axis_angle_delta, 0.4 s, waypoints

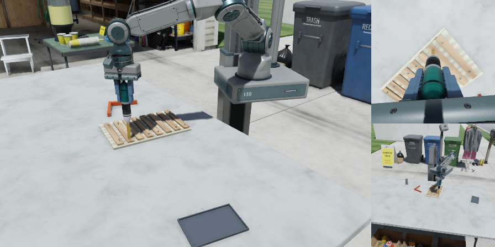R 318 -573 173, 0 0 -100, -36 -93 0, 30. Base. Camera 1304 -560 556, -88 17 -44, 20 98 0

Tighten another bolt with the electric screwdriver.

position: 0.0 0.0 -0.5; rotation: -0.28 0.96 -0.07 0.1; gripper: 0.0
base: 0.0 0.0 0.0
